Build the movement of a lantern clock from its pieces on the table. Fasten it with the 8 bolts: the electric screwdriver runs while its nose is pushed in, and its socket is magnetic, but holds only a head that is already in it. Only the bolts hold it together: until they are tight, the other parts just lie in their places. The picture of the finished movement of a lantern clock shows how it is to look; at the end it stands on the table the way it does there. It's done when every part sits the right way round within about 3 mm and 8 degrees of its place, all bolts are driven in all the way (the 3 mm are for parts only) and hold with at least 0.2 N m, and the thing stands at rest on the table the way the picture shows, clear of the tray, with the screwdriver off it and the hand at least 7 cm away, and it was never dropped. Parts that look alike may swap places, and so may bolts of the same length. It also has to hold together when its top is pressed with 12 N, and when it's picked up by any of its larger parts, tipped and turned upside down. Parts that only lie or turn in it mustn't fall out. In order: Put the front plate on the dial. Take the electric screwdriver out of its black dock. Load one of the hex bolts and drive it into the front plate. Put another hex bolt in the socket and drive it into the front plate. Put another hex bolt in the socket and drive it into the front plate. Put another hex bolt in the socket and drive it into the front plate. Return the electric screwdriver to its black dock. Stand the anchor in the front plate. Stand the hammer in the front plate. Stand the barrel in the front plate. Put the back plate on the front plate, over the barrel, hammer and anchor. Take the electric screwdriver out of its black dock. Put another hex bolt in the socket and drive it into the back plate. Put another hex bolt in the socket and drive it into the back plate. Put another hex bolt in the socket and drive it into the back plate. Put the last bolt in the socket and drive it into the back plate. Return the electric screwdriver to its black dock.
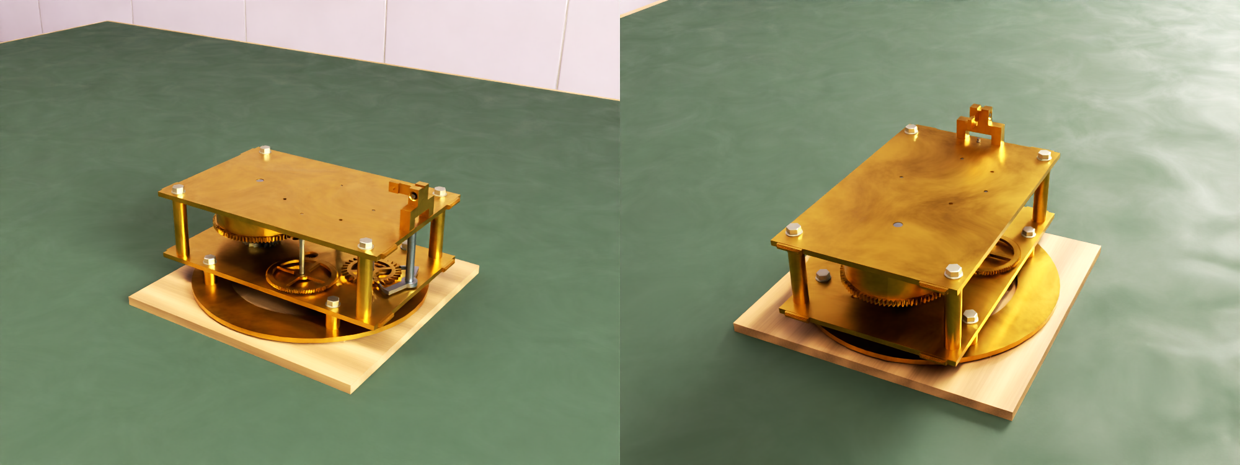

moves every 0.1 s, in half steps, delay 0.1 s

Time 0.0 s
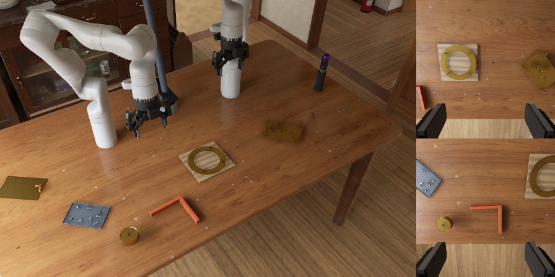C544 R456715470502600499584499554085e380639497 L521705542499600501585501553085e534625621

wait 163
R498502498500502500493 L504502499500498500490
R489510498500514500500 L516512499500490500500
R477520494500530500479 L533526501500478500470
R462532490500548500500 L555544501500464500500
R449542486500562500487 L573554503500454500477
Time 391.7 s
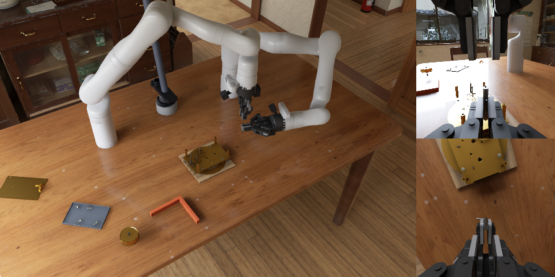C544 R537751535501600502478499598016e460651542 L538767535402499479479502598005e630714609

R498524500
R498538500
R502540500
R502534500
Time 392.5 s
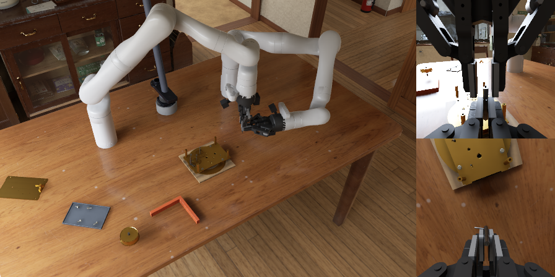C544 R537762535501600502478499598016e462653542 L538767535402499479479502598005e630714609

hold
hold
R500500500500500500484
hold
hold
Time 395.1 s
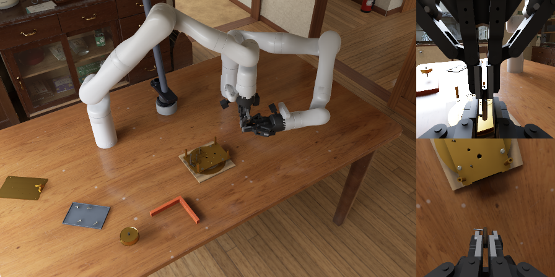C544 R537762535501600501478499598005e462653542 L538767535402498479479502598013e630714609

hold
hold
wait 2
L509500503
L521500505
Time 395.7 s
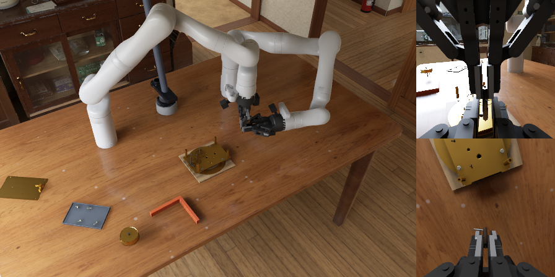C544 R537762535501600502478499598005e462653542 L539767535402498479479502598014e630714609

L537502506
L548502509
R500492500 L546500509
R502484502 L537498506
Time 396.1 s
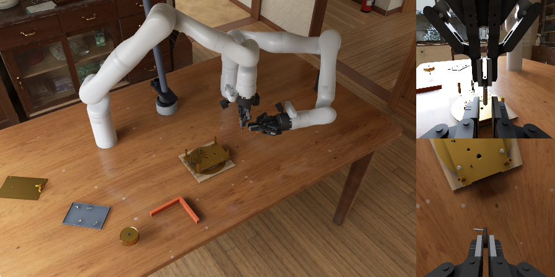C544 R537761535501600502478499598005e462653542 L548767537402499478478502598014e631714613

R502478502 L519498505
R500478502 L507500503
R500484500 L500500500
hold
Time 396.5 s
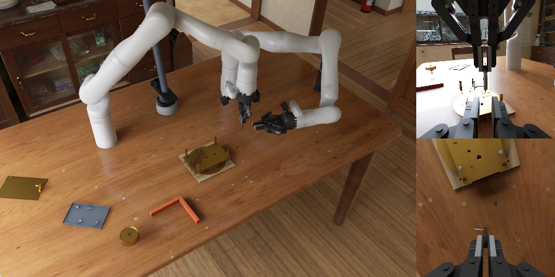C544 R537757535501600502478499598005e461652542 L550767537402498479479502598014e631714613

hold
hold
hold
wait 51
R498502498500492500500 L500490500
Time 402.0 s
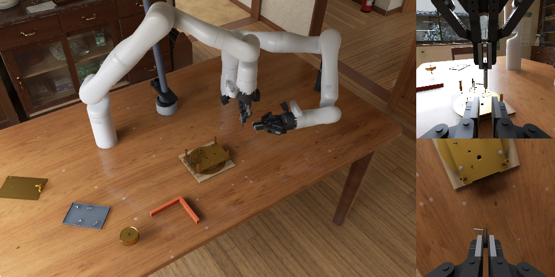C544 R537757535501600502478499598005e461652542 L550767537402498479479502598014e631714613

R491504495500478500500 L500472500500500500507
R484504490500464500500 L514460512509500494500
R480504487500454498500 L538460533524500488517
R478506487500446498500e479486473 L561468551536498482500e477384536
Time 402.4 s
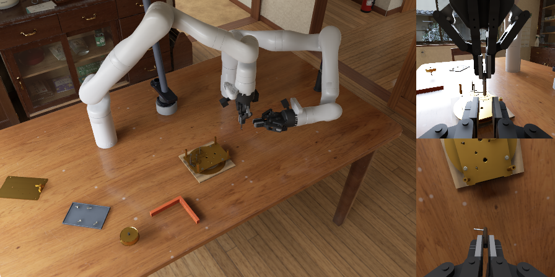C544 R535758534501600502460499592005e459650540 L552761539402502479479498598028e630704617

R475510486498444500500 L569478562543496477508
R476508488498444500500 L573484565545492477500
R476506488500444500500 L579488566547490476507
R477508485500444500500 L578488569547490476500
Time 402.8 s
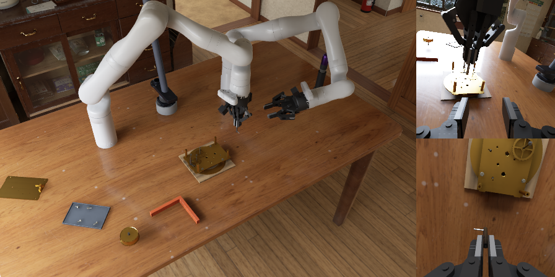C544 R529760532500600501426499568005e455648534 L567756552405524478472472592045e622680625

R477508485500444502500 L576486569545488475504
R478506487500444500500 L572488572543486475500
R475506486500446500500 L568486574543482475500
R475508486500444500500 L565484575541480475500
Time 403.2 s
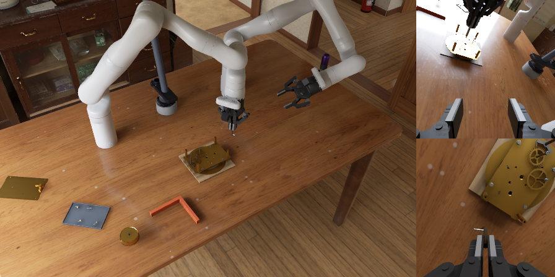C544 R523761529499600501405499532005e451646529 L583753568414546480456451575052e612663630

R476510488500444500500 L565484579538480474503
R478508487500444500500 L563486581536478474500
R478506487500444500500e483498468 L562486581536476474500
R477506485500442500500 L562488583535474476500
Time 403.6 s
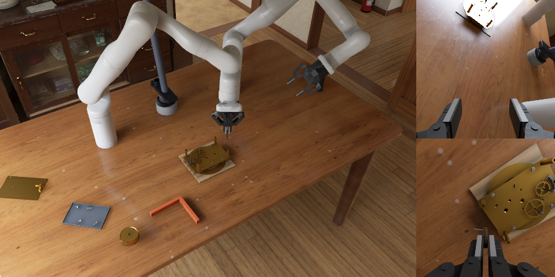C544 R518763526499600501400499491005e448645524 L596750585428567482435443551055e600650635

R477508485500442502500 L562488581532474475500
R478508487500444500500 L564488585530472473500
R476508488500444500500 L562484583530470473500
R475508486500442500500 L564486585528466473500
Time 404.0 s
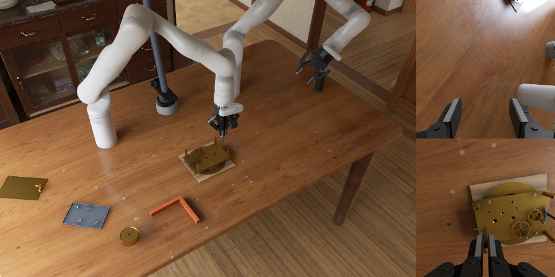C544 R512765523498600500413498451005e444645518 L609747603444582486418448522055e589642638

R475506486500442502500 L564486583526466472500
R475508486500442502500 L562488585526464472500
R477506483500442500500 L562484581524464470500
R475508484500442500500 L564484583519462469500
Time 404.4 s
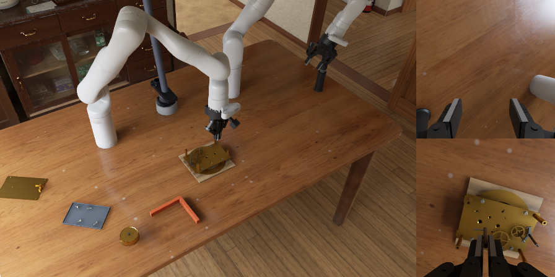C544 R507766519498600499442498419005e440645513 L622743621465593491407464490055e580636640

R475508486500442500500e481504467 L565484579517462467500
R476508488500442502500 L563486579515462469500
R478508487500442502500 L559486578513462470500
R480524489502448502500 L549488567510468472500
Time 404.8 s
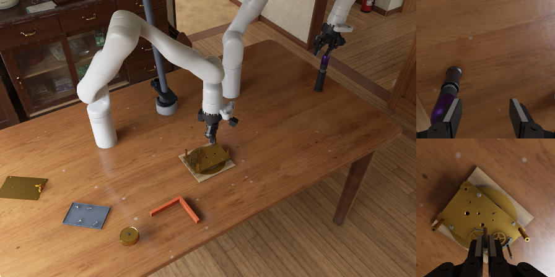C544 R502768516498600498481498402005e436645507 L635740638488599496409487461055e572632642

R484550490502454502500 L538492549507476479500
R487564494500468502500 L525496528504486487500
R495556497
R498536500
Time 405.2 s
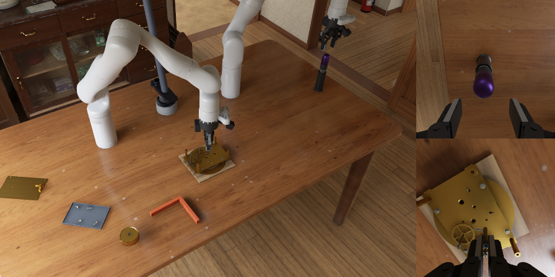C544 R499778513498600498510498401005e439650501 L642738647501600499415500447055e569631643

hold
R500502500
hold
L500500500
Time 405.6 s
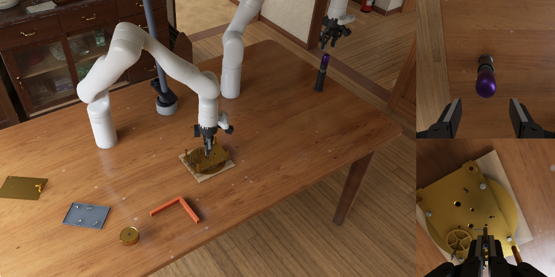C544 R499781513498600498510498401005e440651501 L642738647501600499415501447055e569631643

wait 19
R500504498
R500512498
R500516498
R500512500
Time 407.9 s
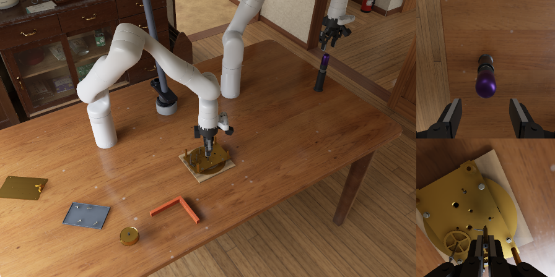C544 R499783513498600498510498400005e441652501 L642738647501600499415501447055e569631643

R500508500
R498508500
R498506500
R500506498
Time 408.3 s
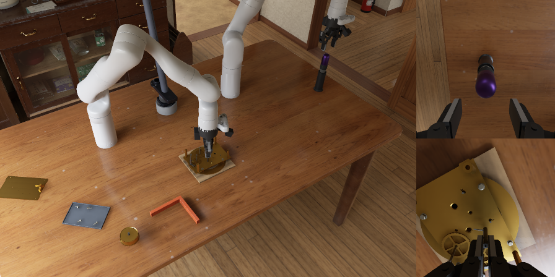C544 R499785513498600498510498400005e442652500 L642738647501600499415501447055e569631643

R500504498
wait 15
R500506498500500500514
R500506498500500500506
hold
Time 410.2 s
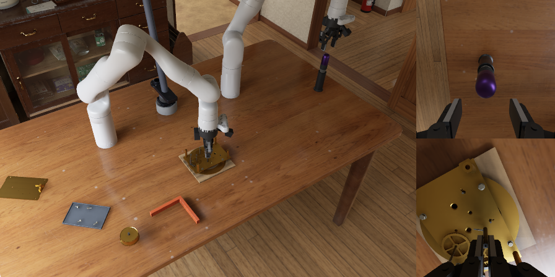C544 R499785513498600498510498401005e442652500 L642738647501600499415501447055e569631643

hold
hold
hold
R500496500
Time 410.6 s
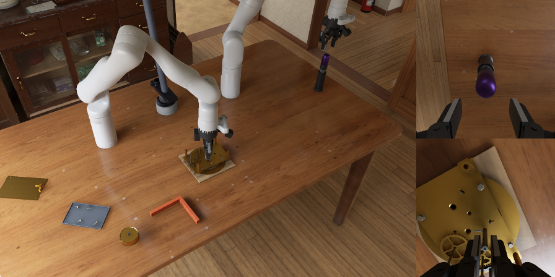C544 R499786513498600498510498401012e442653500 L642738647501600499415501447055e569631643

hold
R500490500
R498482500
R500470500500500500504
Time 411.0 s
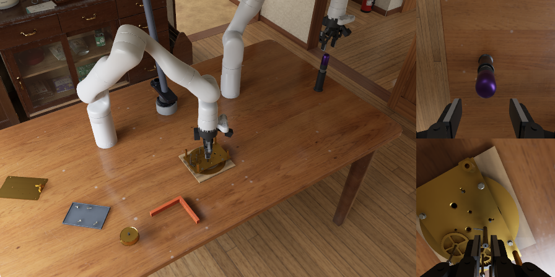C544 R498783513498600498510498401012e441652501 L642738647501600499415501447055e569631643

R502466500
R502462500
R500462500
R498470498500500500500e484490499
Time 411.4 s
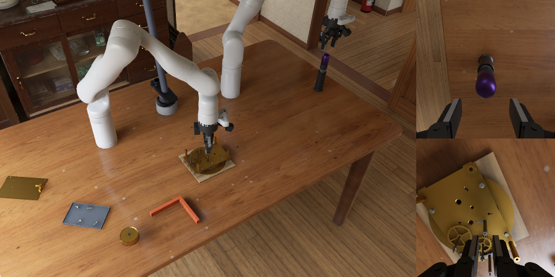C544 R499776513498600498510498401016e437648502 L642738647501600499415501447055e569631643

R502484498
R500498500
hold
hold
hold
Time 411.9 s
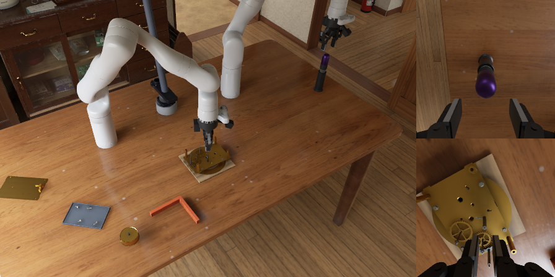C544 R499774513498600498510498401016e436648502 L642738647501600499415501447055e569631643

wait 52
R500494500
R500476500
R492464487500510500515
R471468460500532500500
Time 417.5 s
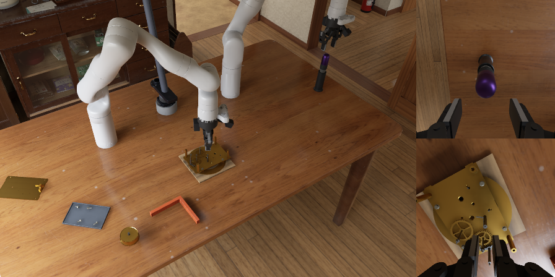C544 R499770513498600498509498400016e434646503 L642738647501600499415501447055e569631643

R451484435500554500532
R441496422500566498500
R438506419500572498517
R436508415500574500500
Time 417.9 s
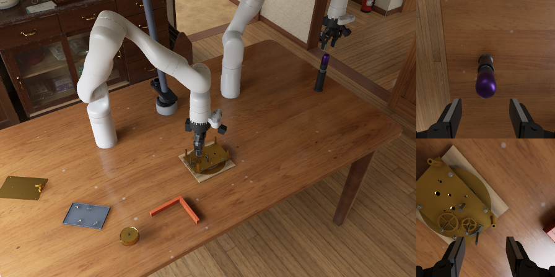C544 R488768500498600498470498405054e424641503 L642738647501600499415501447055e569631643

R436510417502572500507
R436508415500572498500
R436510413500572500500e468496487
R438508413500572500503
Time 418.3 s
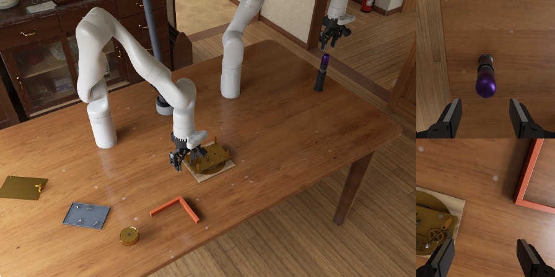C544 R475770483498600500425498434071e417640502 L642738647501600499415501447055e569631643

R436508413500572500500
R436506415500572500500
R436504413498572500500
R436504413500572500500
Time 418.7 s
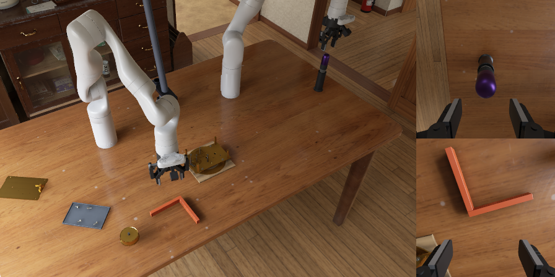C544 R462771465498600501402499482074e412640499 L642738647501600499415501447055e569631643

R434506415500572500500
R432510416500574500500e485514470
R436512417500572500500
R436510415500572500500
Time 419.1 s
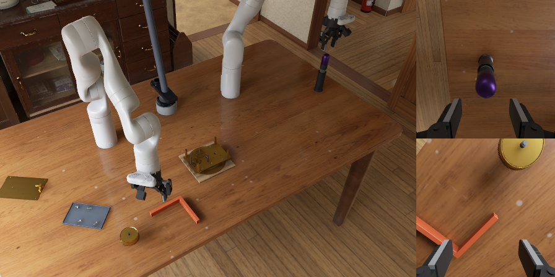C544 R449773447499600502406499535074e409643493 L642738647501600499415501447055e569631643

R436508417500572500500
R438506419498570500500
R447512432498560500500
R469524458500536500500
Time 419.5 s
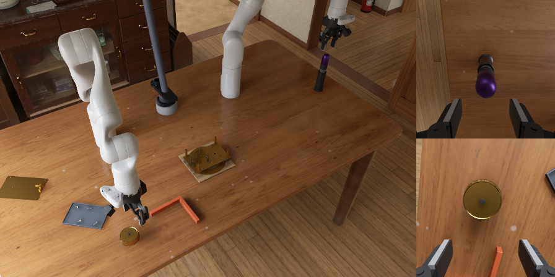C544 R437774429501600502436499577074e409648486 L642738647501600499415501447055e569631643

R485530482500516500500
hold
hold
R502498500
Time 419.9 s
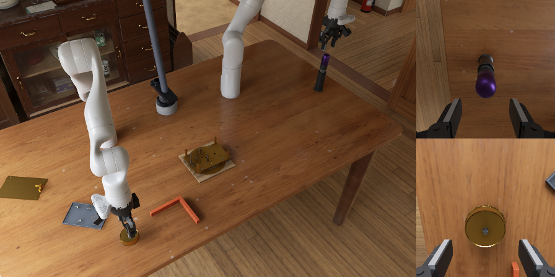C544 R434779425501600502446499584074e409650483 L642738647501600499415501447055e569631643

hold
hold
hold
hold
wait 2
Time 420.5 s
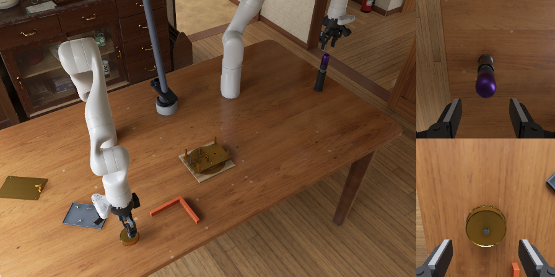C544 R434779425501600501446499584074e409650483 L642738647501600499415501447055e569631643

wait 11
R500504500
R500520500
R498538502500500500497
R498546502500500500507
R500542500500500500506
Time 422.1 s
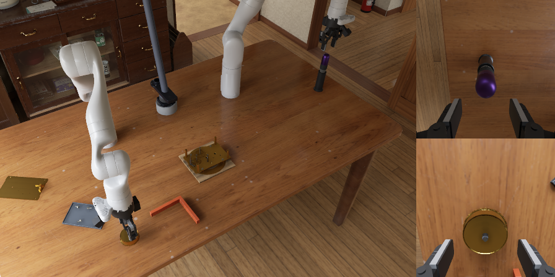C544 R434785425501600502446499584071e410653481 L642738647501600499415501447055e569631643

R502538500
R502534502e502516486
R502516500
hold
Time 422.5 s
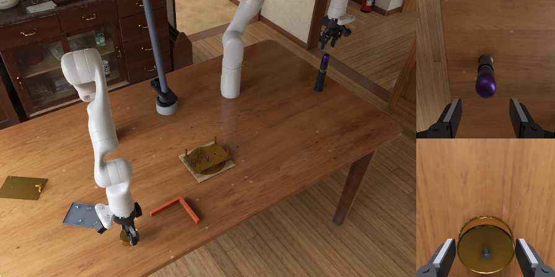C544 R434792426500600502446499584068e411656478 L642738647501600499415501447055e569631643

hold
R500500500498502500496
hold
R500500500500500500500
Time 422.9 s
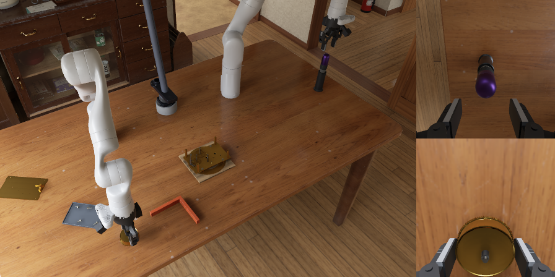C544 R434792426500600501446499584064e411656478 L642738647501600499415501447055e569631643

hold
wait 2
R500500500500500500496
hold
hold
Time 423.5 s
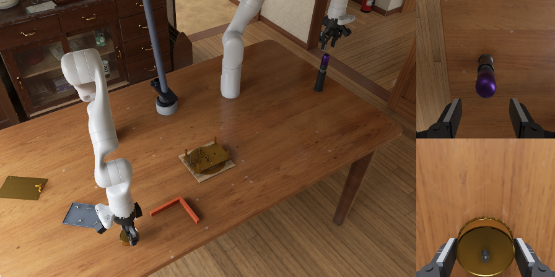C544 R434792425500600501446499584062e411656478 L642738647501600499415501447055e569631643

hold
R500500500500500500490
R500500500500500500490
R500500500500500500490
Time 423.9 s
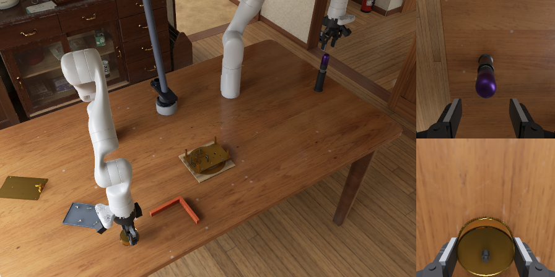C544 R434791425501600501446499584060e411656478 L642738647501600499415501447055e569631643

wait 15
R500498500
R500480500
R500458500
R502426498
